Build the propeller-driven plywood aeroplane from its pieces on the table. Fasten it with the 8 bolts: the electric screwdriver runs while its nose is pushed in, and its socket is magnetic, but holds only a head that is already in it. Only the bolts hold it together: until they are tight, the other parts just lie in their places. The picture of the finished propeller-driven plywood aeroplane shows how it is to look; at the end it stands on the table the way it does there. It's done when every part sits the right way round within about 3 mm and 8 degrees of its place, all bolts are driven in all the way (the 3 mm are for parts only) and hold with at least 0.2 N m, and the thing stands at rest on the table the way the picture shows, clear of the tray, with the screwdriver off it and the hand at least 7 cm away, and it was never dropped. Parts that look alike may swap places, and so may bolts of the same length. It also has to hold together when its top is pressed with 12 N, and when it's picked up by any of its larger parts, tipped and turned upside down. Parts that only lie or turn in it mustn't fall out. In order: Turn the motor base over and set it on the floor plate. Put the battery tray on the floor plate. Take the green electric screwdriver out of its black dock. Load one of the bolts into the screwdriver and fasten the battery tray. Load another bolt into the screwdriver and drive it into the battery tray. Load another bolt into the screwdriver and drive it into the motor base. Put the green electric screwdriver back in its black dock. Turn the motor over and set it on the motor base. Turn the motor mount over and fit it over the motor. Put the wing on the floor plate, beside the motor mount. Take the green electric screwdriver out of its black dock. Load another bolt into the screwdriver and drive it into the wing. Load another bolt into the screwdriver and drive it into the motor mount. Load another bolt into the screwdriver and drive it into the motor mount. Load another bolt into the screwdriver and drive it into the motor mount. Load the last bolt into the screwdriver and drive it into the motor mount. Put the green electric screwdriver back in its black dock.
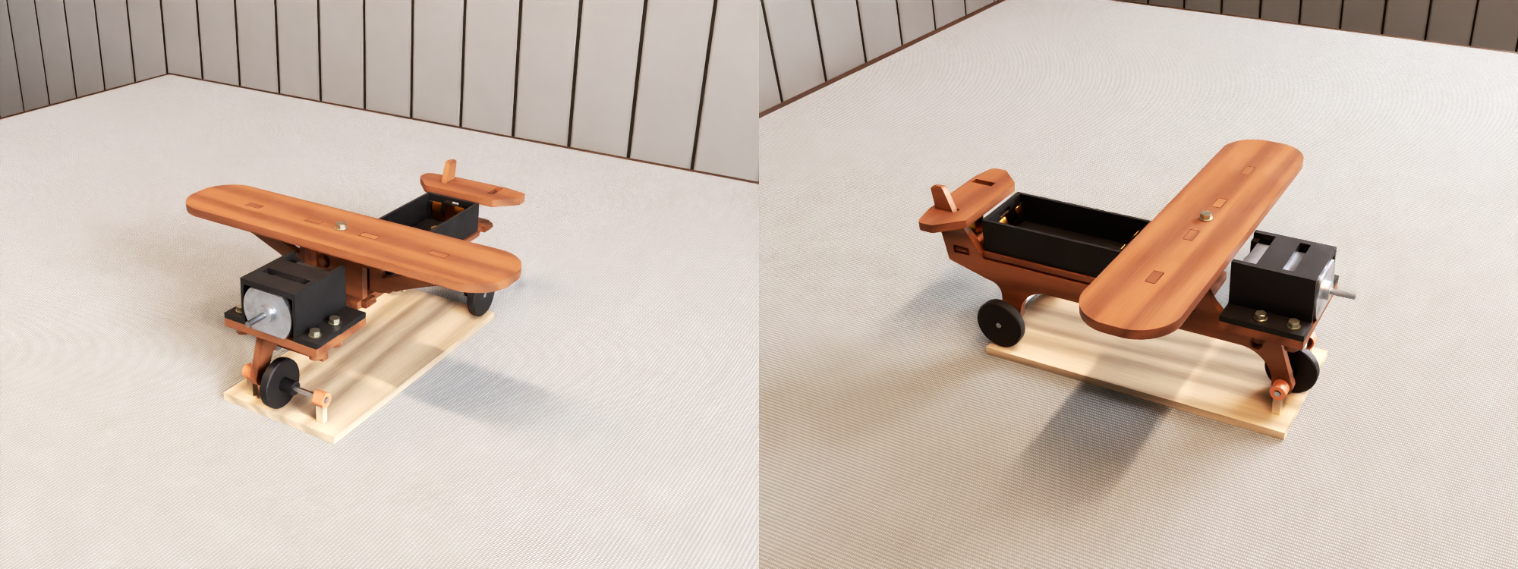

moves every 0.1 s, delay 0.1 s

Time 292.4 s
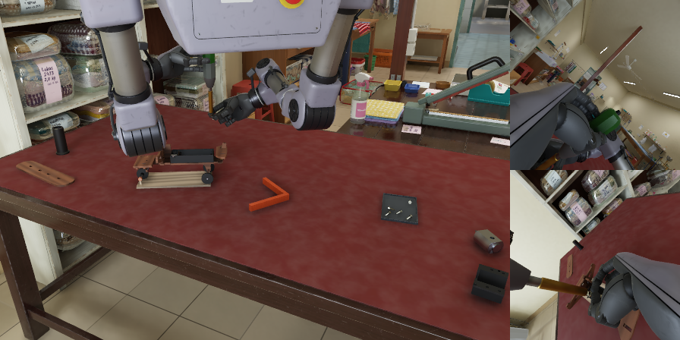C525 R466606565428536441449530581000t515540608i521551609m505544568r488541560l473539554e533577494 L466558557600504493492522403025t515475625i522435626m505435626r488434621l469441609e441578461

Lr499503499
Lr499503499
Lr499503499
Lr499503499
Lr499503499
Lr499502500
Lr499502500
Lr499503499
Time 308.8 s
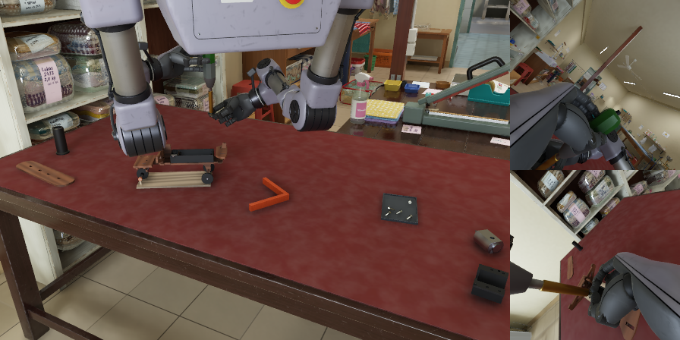C525 R466606565426534442451532581000t515539608i521551609m505544568r488541560l473539554e534577493 L466558557600504493492522403025t515475625i522435626m505435625r488434621l469441609e441578461

R500499500499498501500 Lr499503499
R499499501496493503500 Lr499502500
R499498501495490504500 Lr499502500
R499496502497493503500 Lr499503499
R500497501 Lr499503499
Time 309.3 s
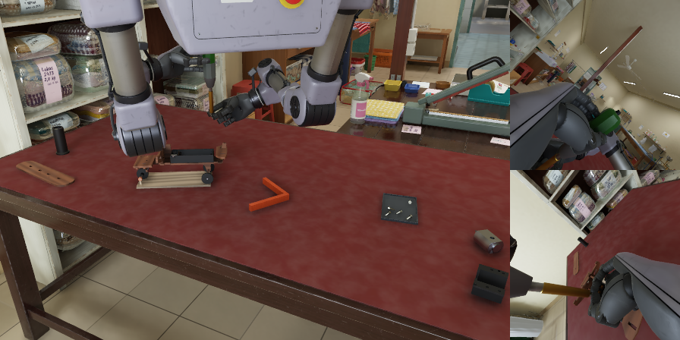C525 R466605565430528434443534575000t515539608i521551609m505544568r488541560l473539554e534576498 L466558557600504493492522403025t515475625i522435626m505435625r488434622l469441609e441578461

R501498500 Lr499503499
R502499501i500496497 Lr499502499
R502499502498500502500 Lr499502499
R501500502496499505500 Lr498502500
R500501501492498509500 Lr498502500
